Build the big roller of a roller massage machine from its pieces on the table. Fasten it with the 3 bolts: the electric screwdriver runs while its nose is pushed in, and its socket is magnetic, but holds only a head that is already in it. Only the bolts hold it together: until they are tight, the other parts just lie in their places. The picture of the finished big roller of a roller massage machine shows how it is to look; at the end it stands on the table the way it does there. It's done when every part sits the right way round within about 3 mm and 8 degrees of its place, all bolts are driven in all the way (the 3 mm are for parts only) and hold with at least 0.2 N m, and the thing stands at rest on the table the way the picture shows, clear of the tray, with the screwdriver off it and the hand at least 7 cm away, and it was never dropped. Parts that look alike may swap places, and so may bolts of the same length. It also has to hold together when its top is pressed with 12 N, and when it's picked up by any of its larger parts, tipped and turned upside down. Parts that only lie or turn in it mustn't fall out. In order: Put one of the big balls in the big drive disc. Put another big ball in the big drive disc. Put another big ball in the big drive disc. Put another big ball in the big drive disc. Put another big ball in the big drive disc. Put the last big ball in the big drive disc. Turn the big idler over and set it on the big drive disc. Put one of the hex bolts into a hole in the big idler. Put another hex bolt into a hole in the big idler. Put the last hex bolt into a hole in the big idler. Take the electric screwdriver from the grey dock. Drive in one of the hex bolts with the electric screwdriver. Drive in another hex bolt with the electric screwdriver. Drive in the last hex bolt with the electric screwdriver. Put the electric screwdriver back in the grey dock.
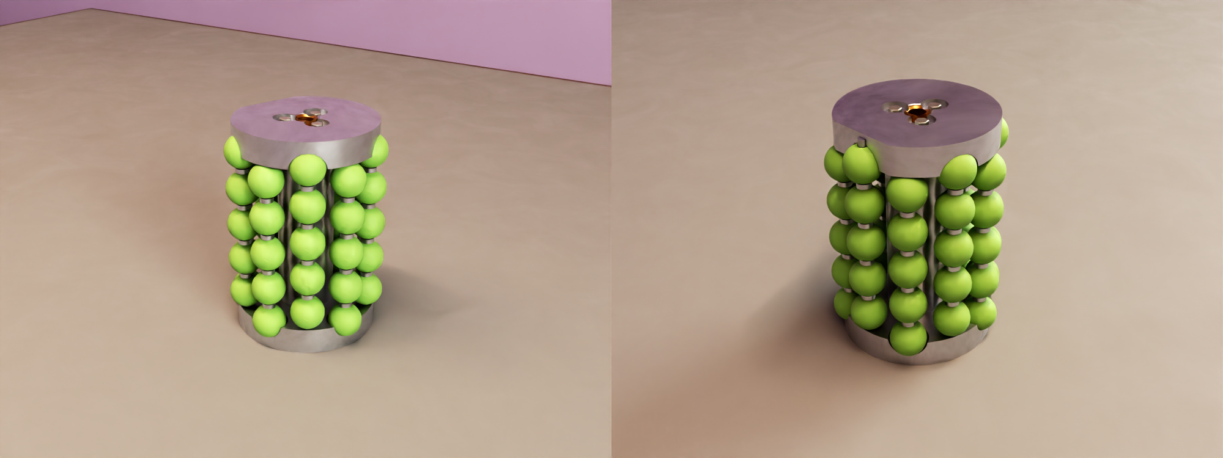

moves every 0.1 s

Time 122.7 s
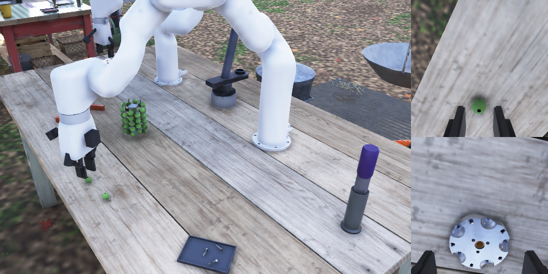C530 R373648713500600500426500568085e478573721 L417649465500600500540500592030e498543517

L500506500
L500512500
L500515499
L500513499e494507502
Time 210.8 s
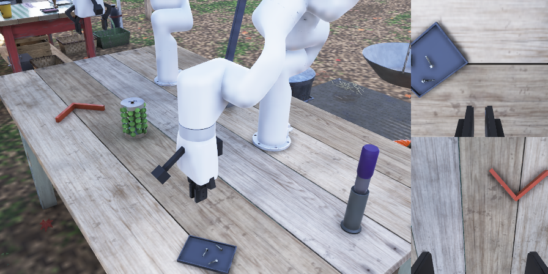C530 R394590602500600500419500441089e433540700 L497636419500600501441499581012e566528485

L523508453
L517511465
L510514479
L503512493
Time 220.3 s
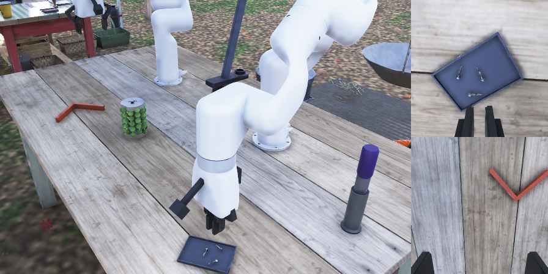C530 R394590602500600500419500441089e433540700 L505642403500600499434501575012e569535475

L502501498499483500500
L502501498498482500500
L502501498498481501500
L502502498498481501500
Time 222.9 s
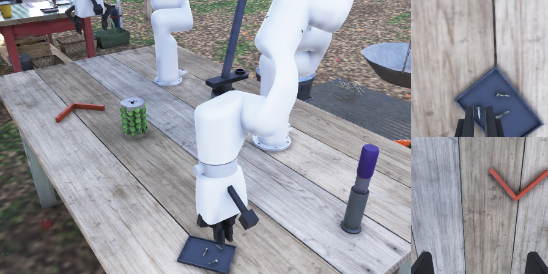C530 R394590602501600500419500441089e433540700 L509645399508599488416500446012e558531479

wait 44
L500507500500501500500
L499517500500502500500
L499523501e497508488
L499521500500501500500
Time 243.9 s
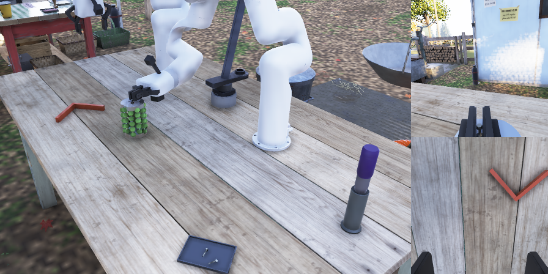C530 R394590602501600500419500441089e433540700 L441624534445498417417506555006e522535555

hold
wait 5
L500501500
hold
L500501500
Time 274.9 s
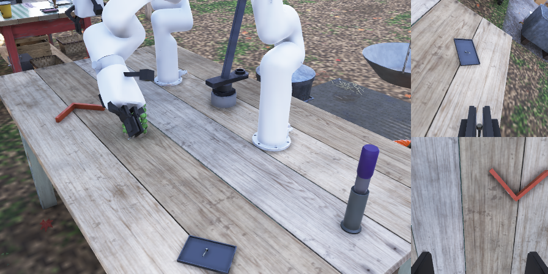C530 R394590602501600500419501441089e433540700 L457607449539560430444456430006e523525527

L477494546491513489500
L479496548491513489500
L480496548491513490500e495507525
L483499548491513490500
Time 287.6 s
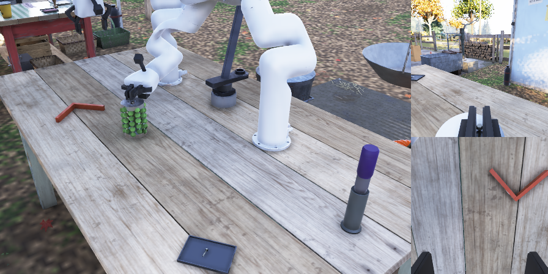C530 R394590602501600500419500441089e433540700 L437625538477498403403500523006e521551572

L500502501
L500504501
L500503501500500500505
hold
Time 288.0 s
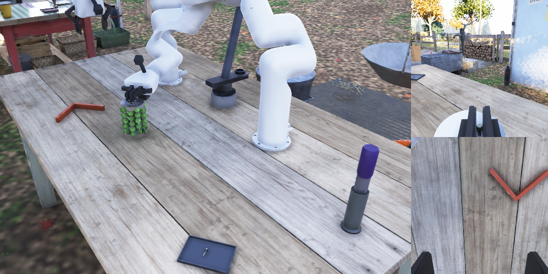C530 R394590602501600500419500441089e433540700 L437626538477498403403500523006e521551572

hold
L500500500
L500496501501499501500
L501488504502498501500
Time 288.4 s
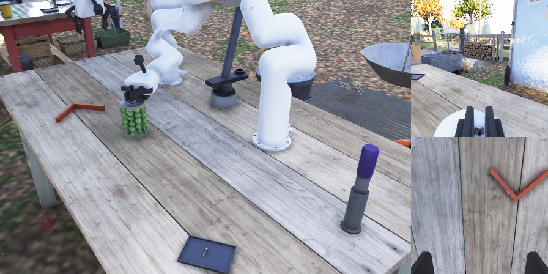C530 R394590602501600500419500441089e433540700 L437626538477498403403500523012e521551572

L502481504505496503500
L504480498509492505500
L507483488512488506500
L509489481513487507500
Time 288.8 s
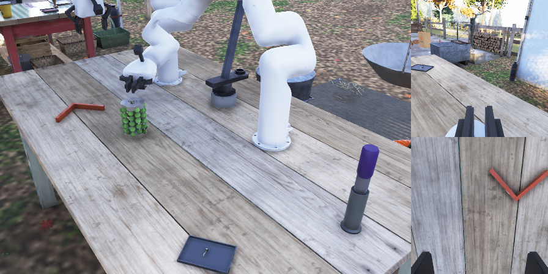C530 R394590602501600500419500441089e433540700 L439618537487509401401491512012e522545567

L512495477513487506500
L513496476513487507500
L512496473513487507500
L513499474513488506500
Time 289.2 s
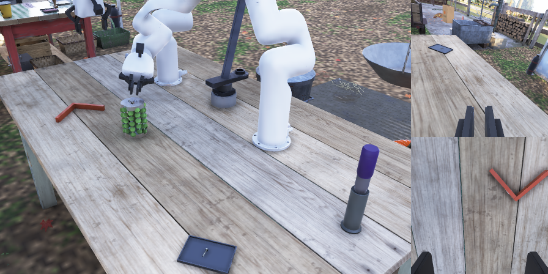C530 R394590602500600500419500441089e433540700 L444616527504527404402481491012e523537558

L513497473513488507500
L512497473514487507500
L512497474514487506500
L513497474514487507500
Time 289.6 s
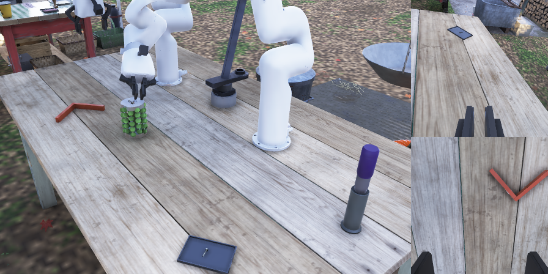C530 R394590602500600500419500441089e433540700 L449615516517546413408476469012e525529547

L513498474513487507500
L514499475513487507500
L514499474513487507500
L514498472513488507500
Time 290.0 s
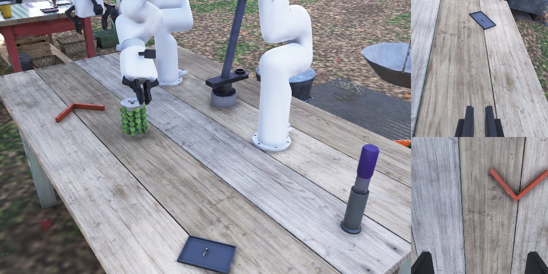C530 R394590602500600500419500441089e433540700 L455614504526564428419474447012e531524534

L514498471513487507500
L513498471513487507500
L514499471512487507500
L514498469512486507500
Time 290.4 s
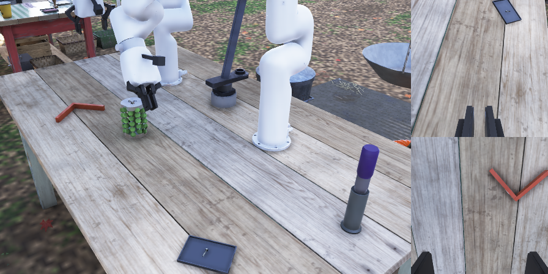C530 R394590602500600500419500441089e433540700 L461614492531579447434478429012e539520522

L513499470511486507500
L514499468511485507500
L515500467510484507500
L515501467509484507500
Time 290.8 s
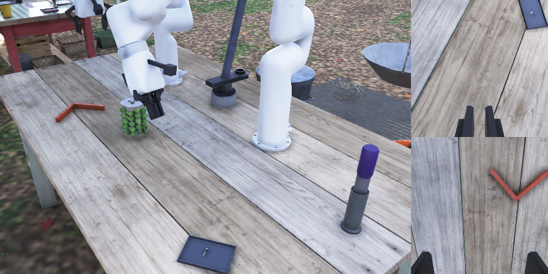C530 R394590602501600500419500441089e433540700 L467613479532589467453484413012e545519514

L515503467508484507500e514500484
L516503467508484507500
L518504465507483507500
L517504464506482506500
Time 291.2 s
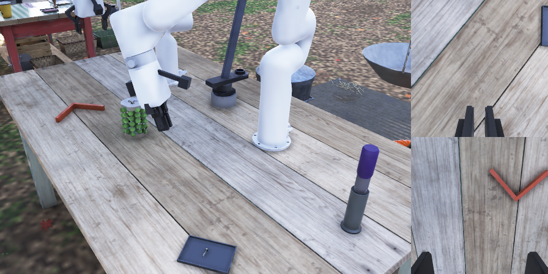C530 R394590602500600500419500441089e433540700 L474615464528595485477491403012e550519508

L517505463505482506500
L517505462504482506500
L519506462503482505500
L518506462501481504500
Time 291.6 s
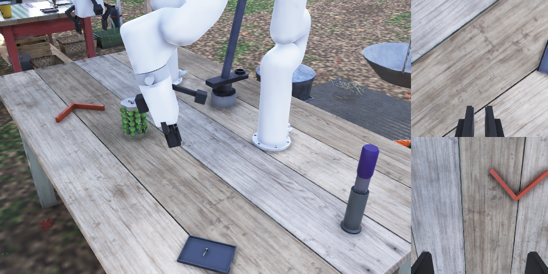C530 R394590602500600500419500441089e433540700 L481617449523597498503497400012e548519509

L518507459500480503500
L517509461500481503500
L517509461499481502500
L518509460499480502500
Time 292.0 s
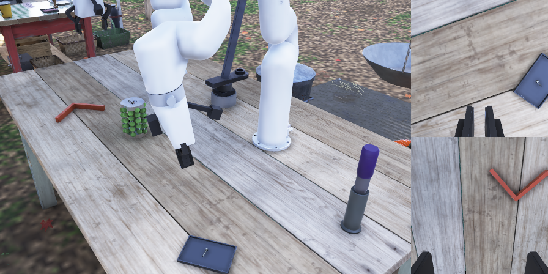C530 R394590602500600500419500441089e433540700 L489621432519598504533498406012e531522514

L515508463499482502500
L518509461499481502500
L517511463499481503500
L515513466499481503500
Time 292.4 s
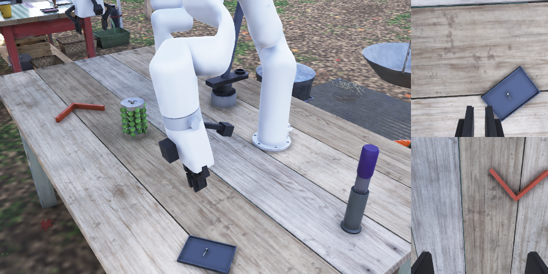C530 R394590602500600500419500441089e433540700 L496625416515599508558498418012e517529507

L515516468499481502500
L513520472499481502500
L509528481499481502500
L504535489498481502500
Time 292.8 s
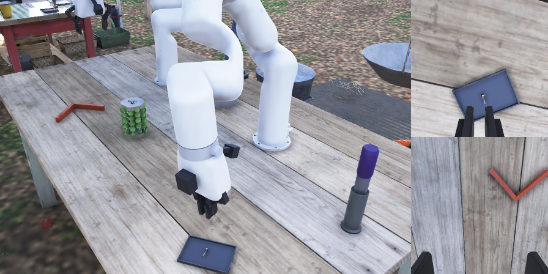C530 R394590602500600500419500441089e433540700 L501633404510599511578499438012e510537497

L501536497499484502500
L500529499499489502500
L500518500499494501500
L498507501
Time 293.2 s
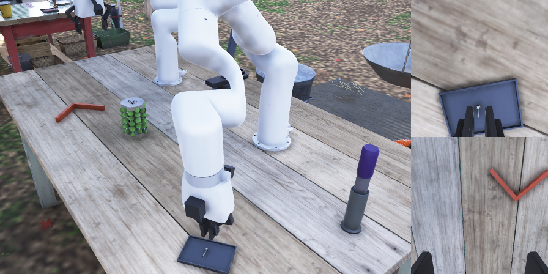C530 R394590602500600500419500441089e433540700 L501645403506599511588500452012e506542493

hold
hold
hold
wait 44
L500501500
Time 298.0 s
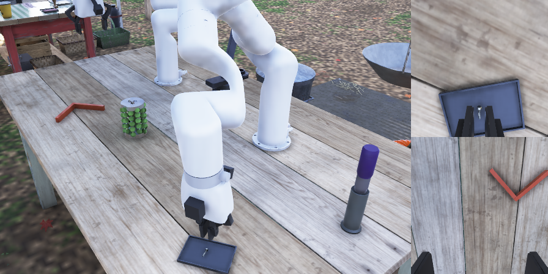C530 R394590602501600500419500441089e433540700 L501646403506599511588500452012e506542494

L499508500500499500500
L499517500500497500500
L500521500
L500520500
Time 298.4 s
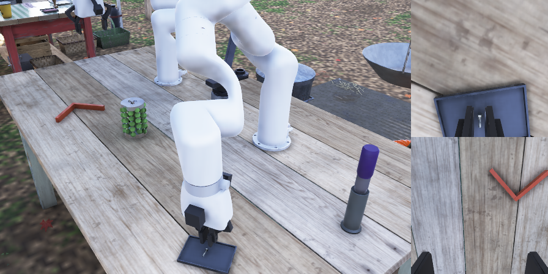C530 R394590602500600500419500441089e433540700 L501651403505599511589500455012e505544492

L500514500
L500507501
L501502500
hold
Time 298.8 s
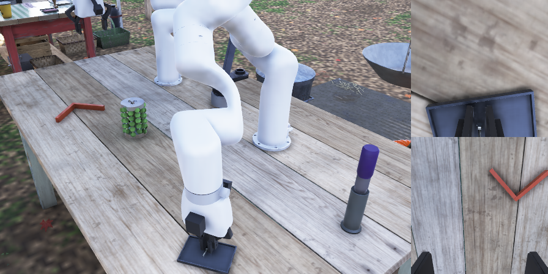C530 R394590602500600500419500441089e433540700 L501655403505599511589500455012e504546491

L500501500
L500501500
hold
L500502500500500500494
L500502500500500500494
L500502500500500500494
hold
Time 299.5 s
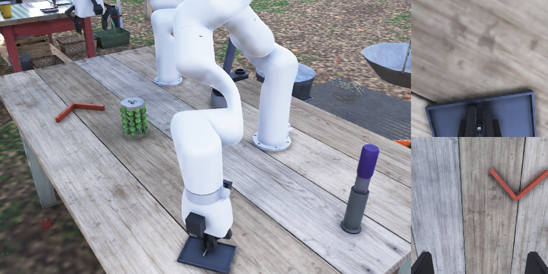C530 R394590602500600500419500441089e433540700 L501655403505599511589500455007e504546491

L500501501
hold
hold
hold
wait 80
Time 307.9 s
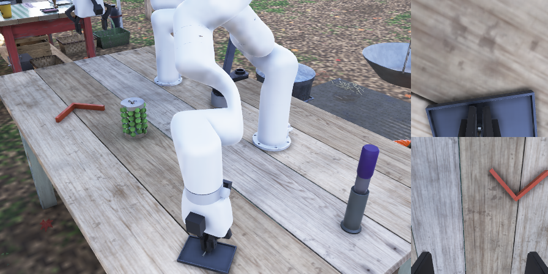C530 R394590602501600500419500441089e433540700 L501655403505599511589500455006e504546491

L500496500
L501487500501502499500
L501474499501506497500
L500464498502511495500
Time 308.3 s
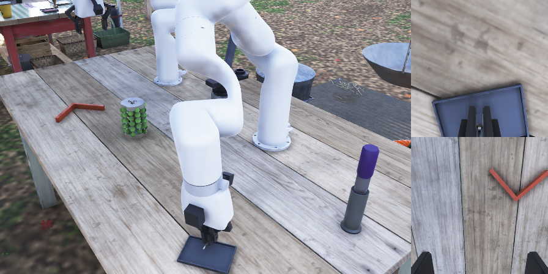C530 R394590602501600500419501441089e433540700 L502648403508599511586498450006e505544492

L499461501503515493500
L499460505503517491500e501493512
L496465511503517491500
L491470518504517491500
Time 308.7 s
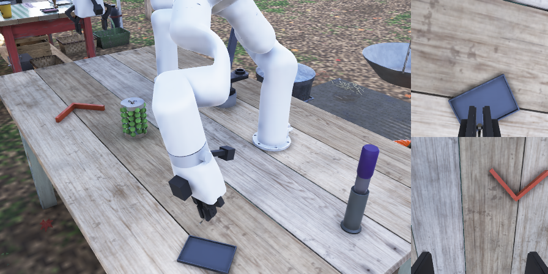C530 R394590602501600500419501441089e433540700 L501633406523597511571492430006e506540498

L491475524504517491500
L487478530504518491500
L486480533504517491500
L484482536504517491500
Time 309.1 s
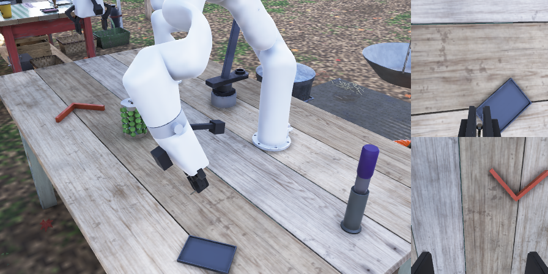C530 R394590602501600500419501441089e433540700 L495624419537593509550488414006e509535507

L485484537503517491500
L485484537503517491500
L484484537504517491500
L484486538504517491500
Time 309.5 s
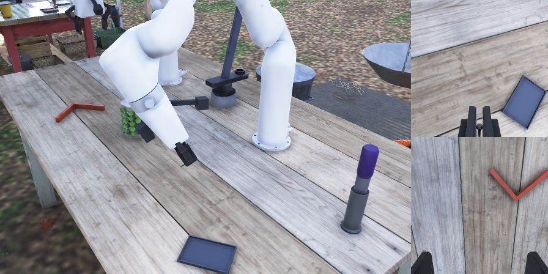C530 R394590602501600500419501441089e433540700 L489617435549587502525488404006e514530517

L484487538503517491500
L485487538503517491500
L484487538502517491500
L483488537501517491500
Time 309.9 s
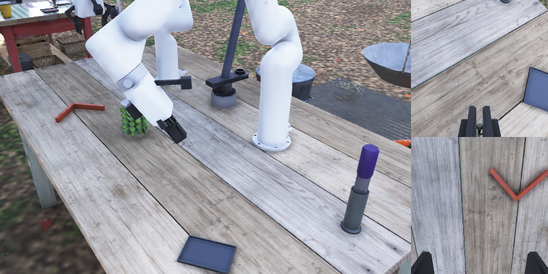C530 R394590602501600500419501441089e433540700 L483611450559580490499489401006e519527524

L482489537500517491500
L484490536499516491500
L483492537498517491500
L484494537498517491500
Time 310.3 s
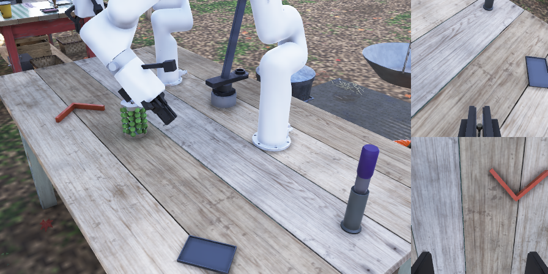C530 R394590602501600500419501441089e433540700 L475607466564572473473489404006e523526529

L484495538497517491500e502502518
L485494536496517492500
L484496537495517492500
L484497535495516493500
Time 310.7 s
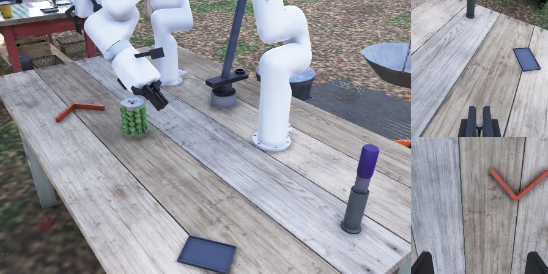C530 R394590602501600500419501441089e433540700 L469605481563563454449488415006e524526536

L484499536494517493500
L484500536493517494500
L486501533493516494500
L485501532492517494500
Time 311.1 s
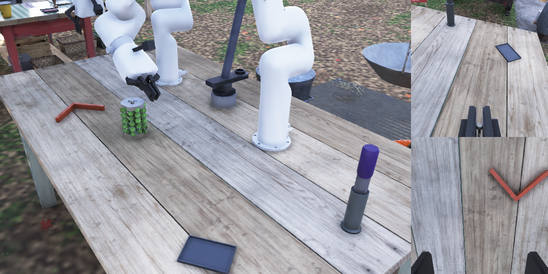C530 R394590602501600500419501441089e433540700 L462605496554553434429486431006e525528543

L485502534491517494500
L486502533491516495500
L485501532491516495500
L484502534491517495500e502513526
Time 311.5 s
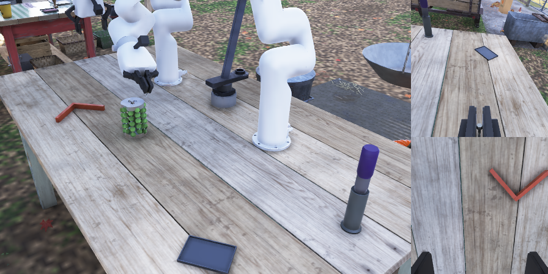C530 R394590602501600500419501441089e433540700 L456606510539539416413484453006e525532552

L484504535491516495500
L485503531491515496500
L485504531491516496500
L484505533491517496500
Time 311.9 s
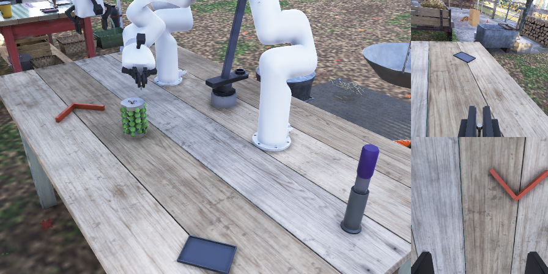C530 R394590602501600500419501441089e433540700 L449608524520525405404485476006e526538562

L484506532491517495500
L486506529491516495500
L487509525490516496500
L489513521491516496500
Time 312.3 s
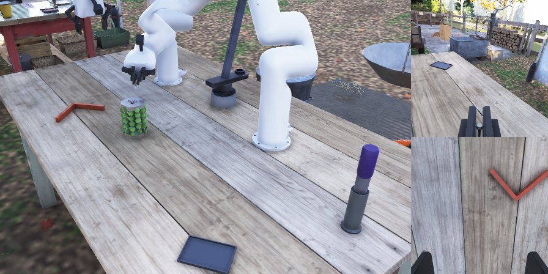C530 R394590602501600500419501441089e433540700 L443611536498511401400490501006e527544569

L492519515491516495500
L495525508491516496500
L497526502493513497500
L499521500496508498500
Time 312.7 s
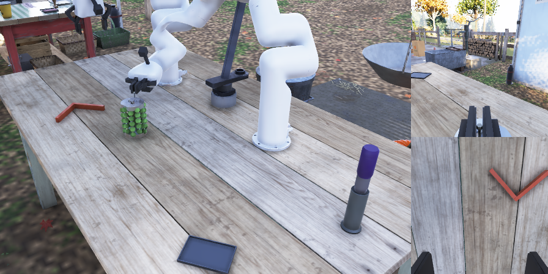C530 R394590602501600500419500441089e433540700 L441621539479501402402497521006e529548574

L499513500499504499500
hold
L500501499
L500500499500500500500
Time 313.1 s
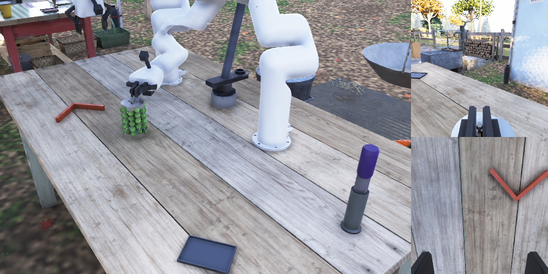C530 R394590602501600500419500441089e433540700 L441623539476500403403498524006e529550575

hold
L500500500
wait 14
L500501500
L500502500
hold
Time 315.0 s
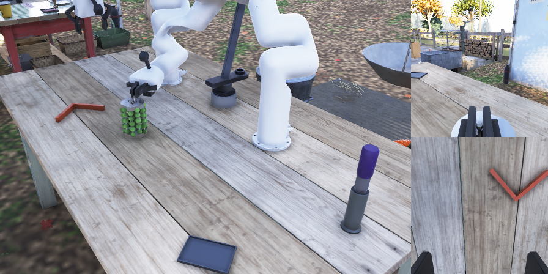C530 R394590602501600500419500441089e433540700 L441624539476500403403498524006e529550575

hold
hold
hold
L501501501
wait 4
L499501500
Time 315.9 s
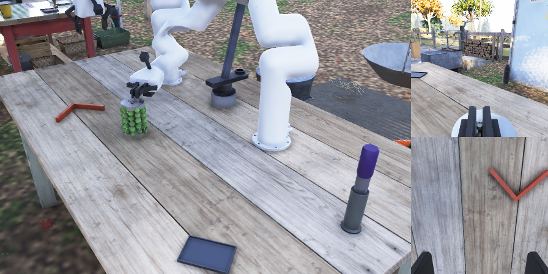C530 R394590602501600500419500441089e433540700 L441624539476500403403498524006e529550576

hold
L500501499
L501501500
hold
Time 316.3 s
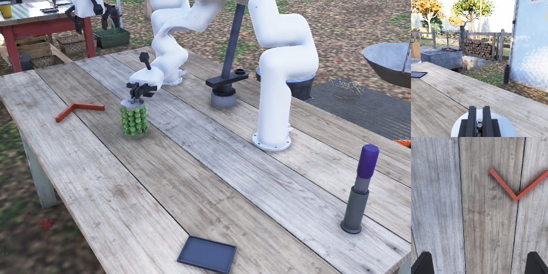C530 R394590602501600500419500441089e433540700 L441624539476500403403498524006e529550576

L500501500
L500501500
hold
hold
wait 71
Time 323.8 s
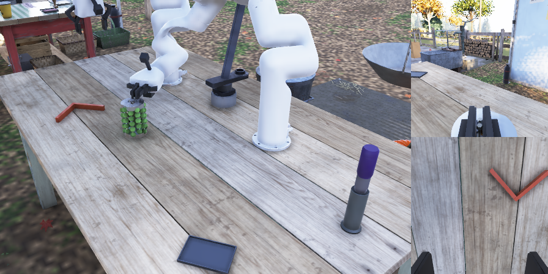C530 R394590602501600500419500441089e433540700 L441625539476500403403498524006e529550576

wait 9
R501502497499499499500
R504504492498497496500 L500501500
R508508486496496492500 L500502500
R512510479494494489500 L500503500
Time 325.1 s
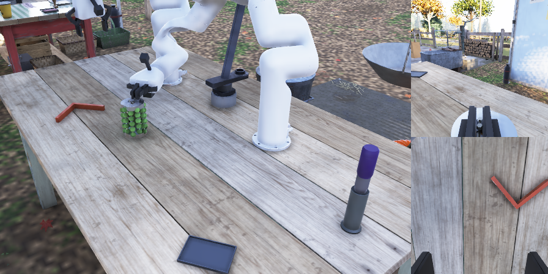C530 R396592598507600497421503438089e431540699 L441625539476500403403498524006e529551576

R514513474492492487500e478506493 L500503500
R514514471491492485500 L500503500
R514516471491492484500 L500502500500500500506
R515516471491492485500
